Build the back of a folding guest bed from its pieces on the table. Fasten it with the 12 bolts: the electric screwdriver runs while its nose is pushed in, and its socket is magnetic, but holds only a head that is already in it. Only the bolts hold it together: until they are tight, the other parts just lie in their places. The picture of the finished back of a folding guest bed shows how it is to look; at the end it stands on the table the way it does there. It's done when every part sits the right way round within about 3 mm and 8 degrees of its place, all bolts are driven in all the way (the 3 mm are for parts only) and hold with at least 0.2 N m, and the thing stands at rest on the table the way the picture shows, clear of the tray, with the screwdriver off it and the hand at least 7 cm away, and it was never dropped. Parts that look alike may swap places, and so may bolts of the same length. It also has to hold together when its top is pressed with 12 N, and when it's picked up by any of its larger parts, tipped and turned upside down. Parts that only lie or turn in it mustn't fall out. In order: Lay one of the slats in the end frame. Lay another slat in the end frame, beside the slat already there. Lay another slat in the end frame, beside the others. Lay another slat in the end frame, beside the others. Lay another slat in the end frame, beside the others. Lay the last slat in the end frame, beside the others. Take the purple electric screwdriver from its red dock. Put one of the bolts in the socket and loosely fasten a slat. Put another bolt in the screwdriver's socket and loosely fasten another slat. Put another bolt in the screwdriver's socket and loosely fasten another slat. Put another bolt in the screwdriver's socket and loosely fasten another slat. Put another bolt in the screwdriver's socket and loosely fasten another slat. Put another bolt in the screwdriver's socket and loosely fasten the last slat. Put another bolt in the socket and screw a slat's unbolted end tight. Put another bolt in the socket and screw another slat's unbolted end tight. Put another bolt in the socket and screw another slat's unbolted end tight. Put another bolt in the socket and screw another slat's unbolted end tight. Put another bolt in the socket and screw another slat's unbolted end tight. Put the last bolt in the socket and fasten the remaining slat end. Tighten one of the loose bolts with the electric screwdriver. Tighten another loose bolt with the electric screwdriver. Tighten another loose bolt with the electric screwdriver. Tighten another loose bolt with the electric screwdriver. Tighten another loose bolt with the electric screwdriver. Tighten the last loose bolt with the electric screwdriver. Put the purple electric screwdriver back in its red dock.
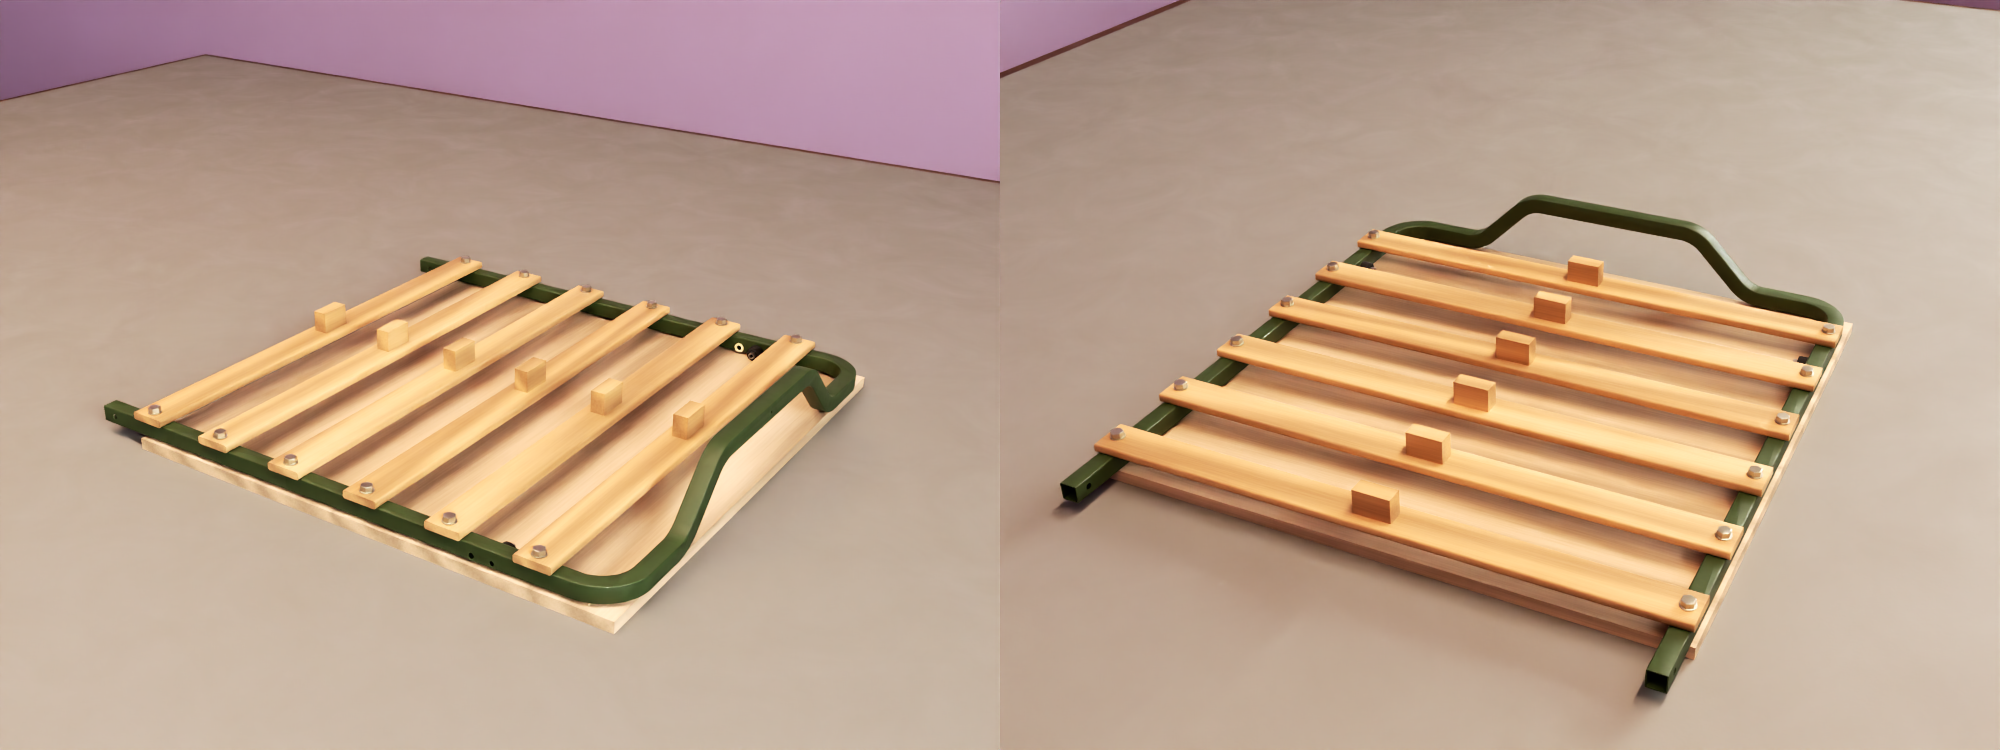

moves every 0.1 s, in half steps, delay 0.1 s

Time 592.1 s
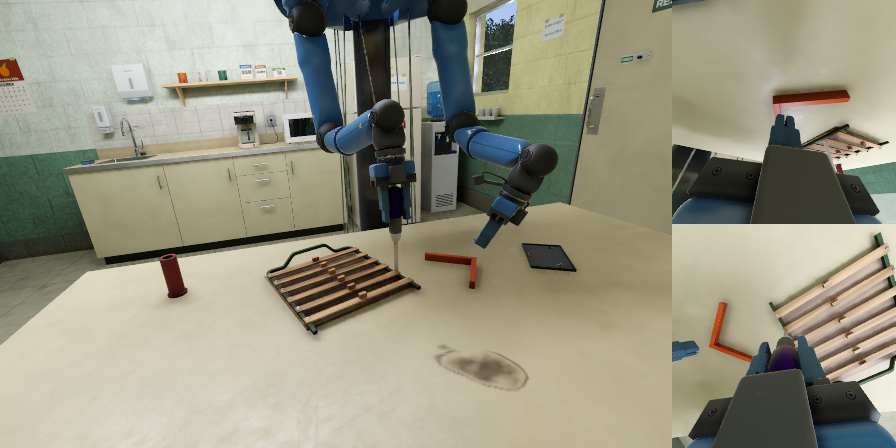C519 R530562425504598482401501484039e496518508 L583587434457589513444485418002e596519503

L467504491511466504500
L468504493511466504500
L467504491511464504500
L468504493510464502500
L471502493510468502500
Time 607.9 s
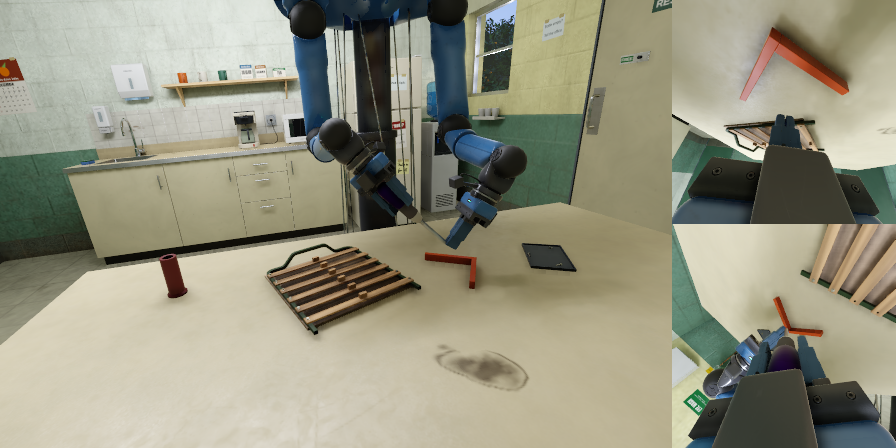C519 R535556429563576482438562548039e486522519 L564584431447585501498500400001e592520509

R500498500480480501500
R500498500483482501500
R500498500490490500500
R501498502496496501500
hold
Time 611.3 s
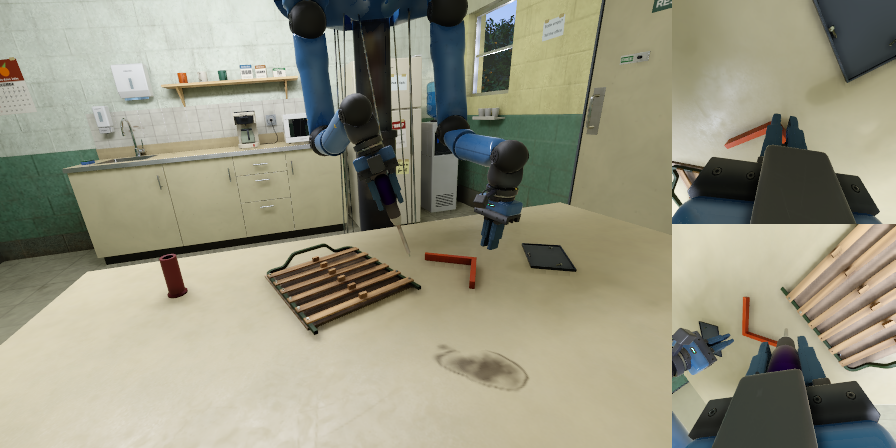C519 R528555432528595485404528502039e489521516 L594590439494599508545510411011e593521513

R489498506494482531500 L567504522511476473500
R489496506496484527500 L569506524511476473500
R491494505495488522500 L577504525512478474503
R494496505496490517500 L587504527512478474500
R498498504498494510500 L594504529511480473500
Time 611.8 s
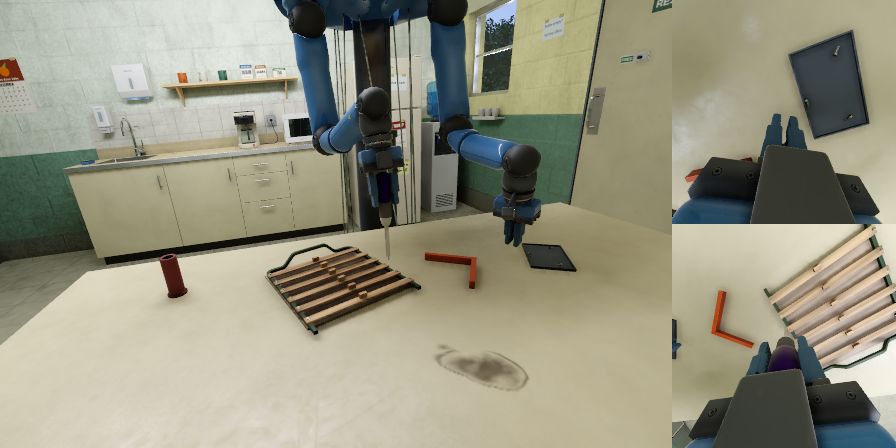C519 R525555434505598482401503486039e492521515 L614592445515597521565506424011e594521511

L599506529509482477500
R500498500 L599508529506486482496
L593508527505490488500
L579506523504494492500
L557502515502498496506
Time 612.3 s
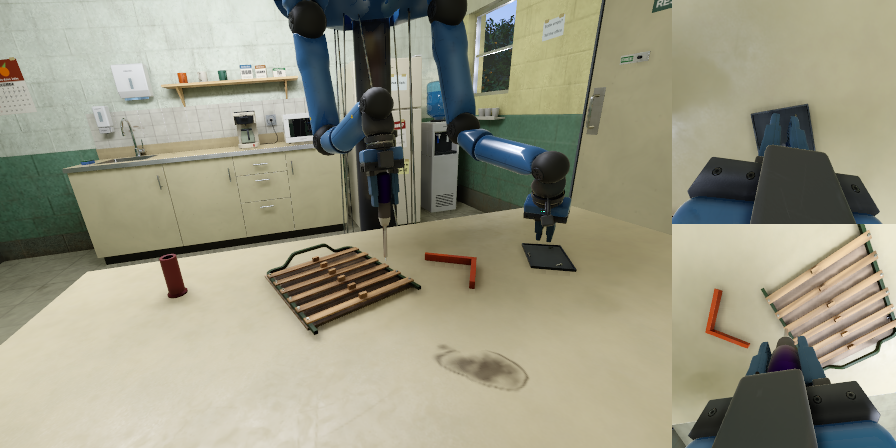C519 R525555434503598482401500485039e492521515 L640594454527591532576500435013e599520508

R498496501501500502500 L532500510
L514500504
hold
hold
R501498502
hold
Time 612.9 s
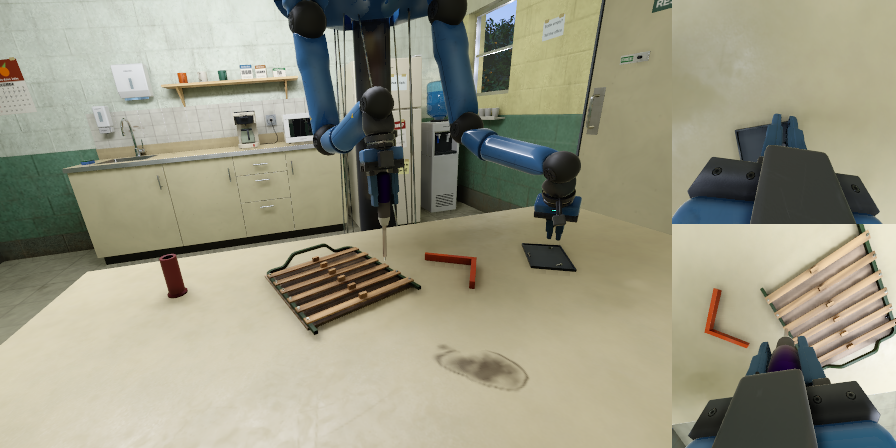C519 R525555434502598482401499485039e493521515 L646594456528591532576500435010e601520508

hold
hold
hold
hold
hold
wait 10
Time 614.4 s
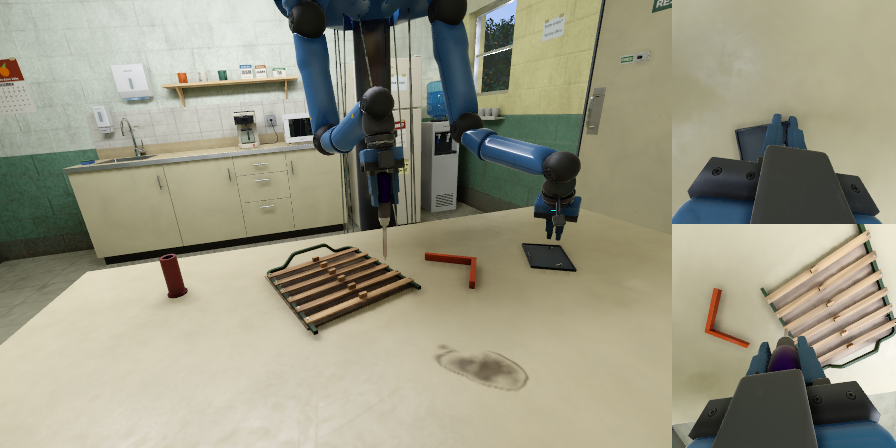C519 R525555434502598482401499485039e493521515 L646594456528591532576500435010e601520508

hold
hold
hold
hold
hold
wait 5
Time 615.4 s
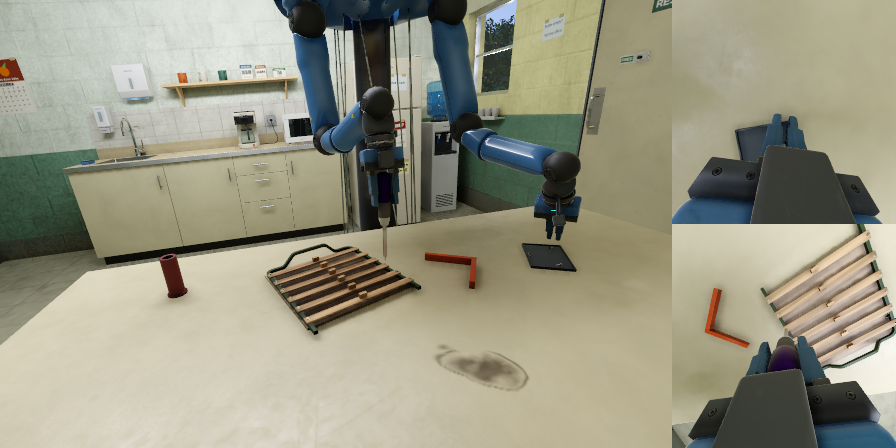C519 R525555434502598482401499485039e493521515 L646594456528591532576500435010e601520508

hold
hold
hold
hold
hold
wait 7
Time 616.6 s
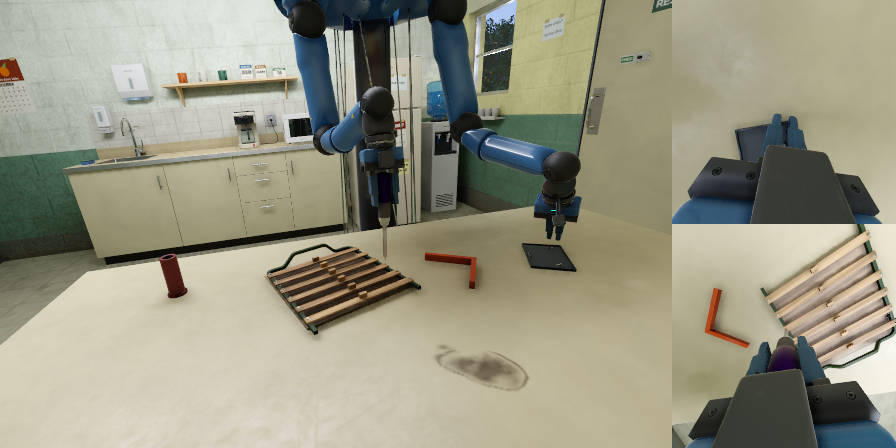C519 R525555434502598482401499485039e493521515 L646594456528591532576500435010e601520508

hold
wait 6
R500502503 L496506498499496498500
R501508507 L492516496499492498500
R498510507 L493520495500492500500
R498508504 L496518495
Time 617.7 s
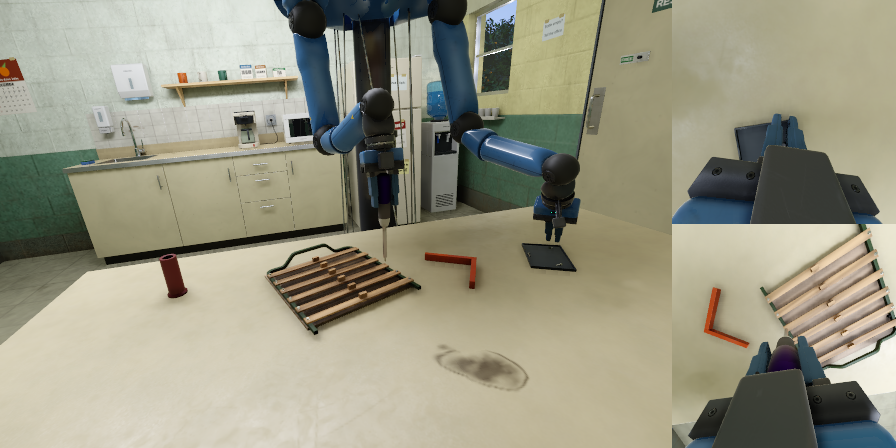C519 R525556435502598482401499485039e492521516 L645596455527590532578499438010e601519507

R498506501 L497516497
R501504502 L498514501
L498508501
R500500503 L500504500498498501490
hold
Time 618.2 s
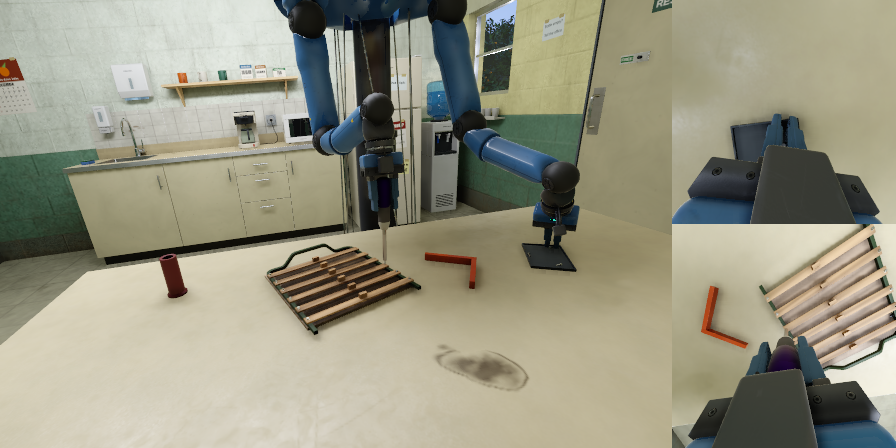C519 R525558435502598482401499485039e492521517 L645600454527590533579499439009e602518504

R502500499 L500504500500500500500
R502500499
R502500499
R502500499
R502502499 L501504502
